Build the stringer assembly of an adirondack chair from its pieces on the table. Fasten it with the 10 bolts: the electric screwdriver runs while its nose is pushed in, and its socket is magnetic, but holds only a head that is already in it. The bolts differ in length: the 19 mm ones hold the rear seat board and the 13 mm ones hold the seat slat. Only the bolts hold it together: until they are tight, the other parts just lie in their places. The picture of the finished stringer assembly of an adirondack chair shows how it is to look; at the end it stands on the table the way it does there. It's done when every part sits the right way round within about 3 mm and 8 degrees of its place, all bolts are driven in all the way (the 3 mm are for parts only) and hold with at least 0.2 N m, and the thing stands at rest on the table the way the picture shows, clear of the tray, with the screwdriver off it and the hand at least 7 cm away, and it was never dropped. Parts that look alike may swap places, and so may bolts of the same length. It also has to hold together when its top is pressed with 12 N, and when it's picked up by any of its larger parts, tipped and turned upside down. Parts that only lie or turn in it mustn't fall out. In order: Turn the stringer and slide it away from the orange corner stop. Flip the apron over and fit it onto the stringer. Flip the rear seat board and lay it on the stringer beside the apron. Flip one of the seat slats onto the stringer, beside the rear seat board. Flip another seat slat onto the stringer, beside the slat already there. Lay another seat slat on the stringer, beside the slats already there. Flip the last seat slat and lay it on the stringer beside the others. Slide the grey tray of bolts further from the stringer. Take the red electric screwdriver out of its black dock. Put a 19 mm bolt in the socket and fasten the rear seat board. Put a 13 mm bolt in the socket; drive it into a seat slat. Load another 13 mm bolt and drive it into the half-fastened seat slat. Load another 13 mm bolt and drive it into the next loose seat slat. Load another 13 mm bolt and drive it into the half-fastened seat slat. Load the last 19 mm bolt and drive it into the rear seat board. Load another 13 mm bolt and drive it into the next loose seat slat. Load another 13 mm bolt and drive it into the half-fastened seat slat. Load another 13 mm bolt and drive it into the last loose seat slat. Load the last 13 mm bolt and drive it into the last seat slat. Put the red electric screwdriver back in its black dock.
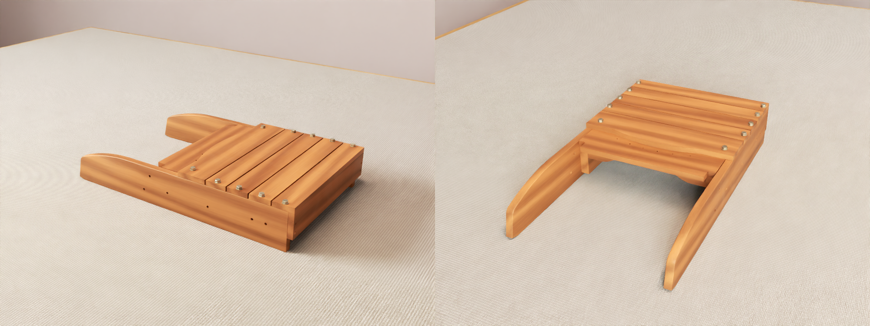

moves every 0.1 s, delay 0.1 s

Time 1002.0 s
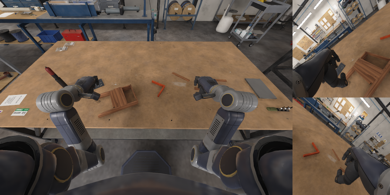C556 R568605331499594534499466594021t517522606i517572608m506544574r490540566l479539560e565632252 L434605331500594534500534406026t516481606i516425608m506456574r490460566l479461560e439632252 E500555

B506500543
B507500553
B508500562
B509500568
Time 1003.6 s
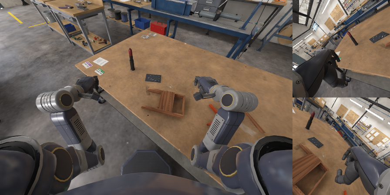C555 R568606334499594534498466594021t517522606i517572608m506544574r490540566l479539560e566633255 L433606333500594534501534406026t516481606i516425608m506456574r490460566l479461560e440634254 E500555

hold
hold
hold
hold
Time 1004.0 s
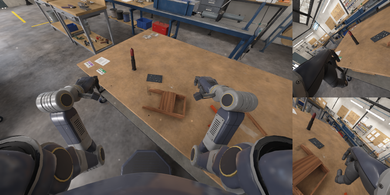C555 R569606334499594534499466594021t517522606i517572608m506544574r490540566l479539560e566633255 L434606334500594534500534406026t516481606i516425608m506456574r490460566l479461560e440634255 E500555

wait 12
R505501498500501500500
R511503497499504501500
R521506496499507501500
R530509494498510502500
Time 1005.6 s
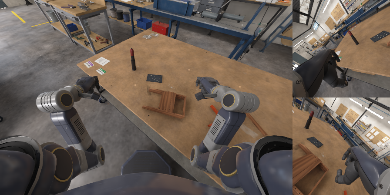C555 R572607333500594533503467594021t517522606i517572608m506544574r490540566l479539560e566634254 L434606334500594534500534406026t516481606i516425608m506456574r490460566l479461560e440634255 E500555

R537511493497512502500
R541512493497513502500
R543513492497514502500
R544513491497515502500
